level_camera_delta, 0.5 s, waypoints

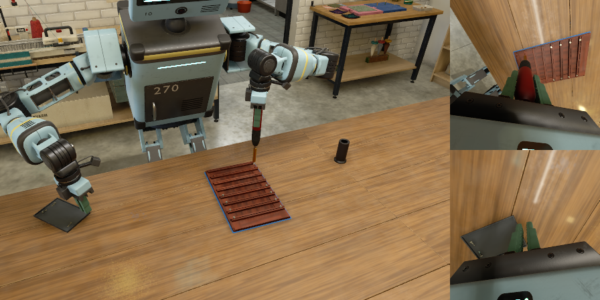R -422 790 824, 13 99 5, 81 -8 -58, 9. L 116 626 1083, -1 100 0, -15 0 -99, 30. Base. Camera 1604, 1 57 82, 100 -1 0

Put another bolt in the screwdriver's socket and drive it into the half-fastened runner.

R445523470494484514501 L502506501500500499470 B500500500
